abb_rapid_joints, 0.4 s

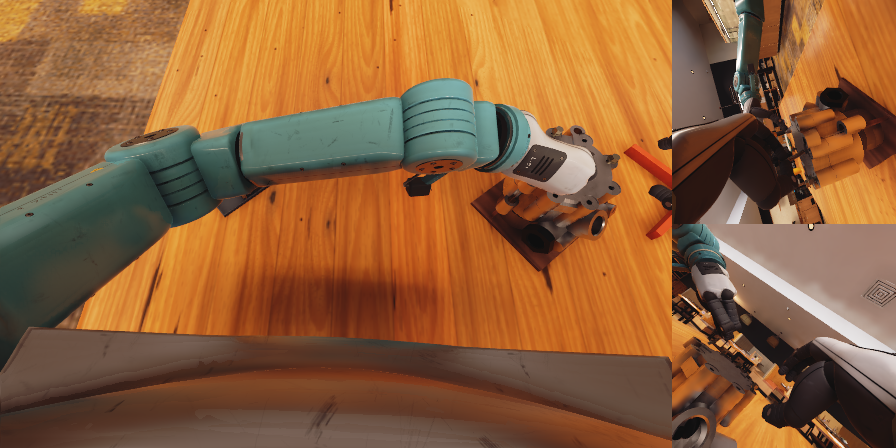R joints -20 20 50 127 104 -50 -56, 394 -396 172, 72 27 -64, 60 23 77, 48, tips 15 16 124, 21 78 125, 4 79 125. L joints 66 -4 -77 97 38 -40 -49, 419 -266 169, 68 -54 -50, 59 80 -7, 0, tips 18 -37 106, 19 -53 107, 7 -45 65. Torso joints 234. Base. Head 3 66. Camera 158 3 504, 40 2 -92, 4 -100 0
T_ROB_R: MoveAbsJ [-20.4,20.5,49.7,127.2,104.1,-50.0,-56.2], vmax, fine, tool0;
T_ROB_R: g_MoveTo 47.8;
T_ROB_R: Set_thumb [15.0,15.8,124.1];
T_ROB_R: Set_index [21.0,78.3,125.0];
T_ROB_R: Set_middle [4.2,78.8,125.3];
T_ROB_L: MoveAbsJ [66.2,-3.9,-76.7,96.6,37.9,-39.8,-49.2], vmax, fine, tool0;
T_ROB_L: g_MoveTo 0.0;
T_ROB_L: Set_thumb [18.2,-37.0,105.8];
T_ROB_L: Set_index [19.0,-53.1,107.4];
T_ROB_L: Set_middle [6.6,-44.7,65.2];
Set_torso [234.3];
Set_base [0.0,0.0,0.0];
Set_head [2.5,66.4];

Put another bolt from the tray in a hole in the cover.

T_ROB_R: MoveAbsJ [-20.4,20.6,49.8,127.4,104.1,-50.0,-56.0], vmax, fine, tool0;
T_ROB_R: g_MoveTo 48.2;
T_ROB_R: Set_thumb [15.0,15.5,124.1];
T_ROB_R: Set_index [21.1,78.5,125.0];
T_ROB_R: Set_middle [4.3,79.0,125.3];
T_ROB_L: MoveAbsJ [66.5,-3.3,-77.7,97.0,36.1,-38.6,-46.5], vmax, fine, tool0;
T_ROB_L: Set_thumb [18.8,-39.8,104.7];
T_ROB_L: Set_index [19.0,-51.1,106.6];
T_ROB_L: Set_middle [6.6,-44.7,65.1];
Set_torso [233.3];
Set_base [0.0,-0.2,0.0];
